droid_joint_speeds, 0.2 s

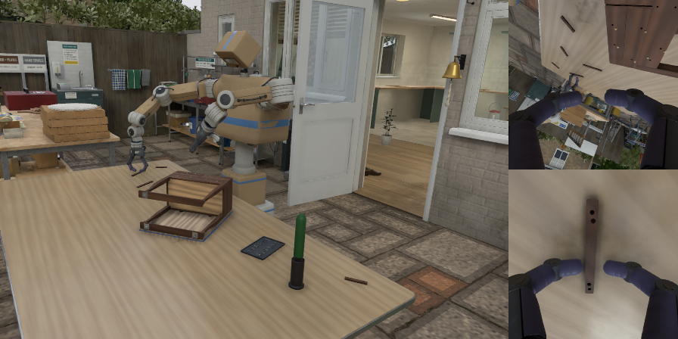R joints 82 43 -125 62 -50 12 -11, 418 -457 11, 0 1 -100, -60 80 1, 21, tips 0 -19 130, 0 19 131. L joints 112 56 -117 110 -37 32 12, 384 180 281, 0 -70 -71, 81 42 -41, 23, tips 0 20 130, 0 -19 130. Torso joints 535. Base. Camera 1138 1616 654, -57 -77 -28, -81 59 4

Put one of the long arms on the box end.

[-0.13, -0.16, -0.01, -0.29, 0.07, 0.12, -0.04, 0.83, 0.000, 0.000, 0.000, 0.000, 0.000, 0.000, 0.00, 0.00, 0.00, 0.00, 0.00, 0.00, 0.00, 0.82, 0.000, 0.000, 0.000, 0.000, 0.000, 0.000, 0.000, 0.000, 0.000, 0.00]
